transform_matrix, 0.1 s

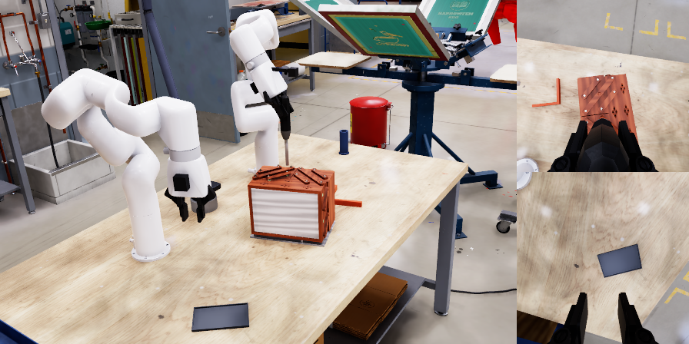R 400 -451 290, 0 0 -100, 92 40 0, 34. L 362 31 424, 49 8 -87, 16 -99 0, 34. Camera 1299 -1315 907, -57 73 -39, 80 59 -7
right matrix: -0.395 0.918 -0.003 0.400 0.918 0.395 -0.002 -0.451 0.000 -0.004 -1.000 0.290; gripper: 0.034
left matrix: 0.856 0.161 0.492 0.362 0.141 -0.987 0.078 0.031 0.498 0.002 -0.867 0.424; gripper: 0.034

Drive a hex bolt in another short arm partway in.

left matrix: 0.854 0.161 0.494 0.362 0.141 -0.987 0.077 0.031 0.500 0.004 -0.866 0.425; gripper: 0.000
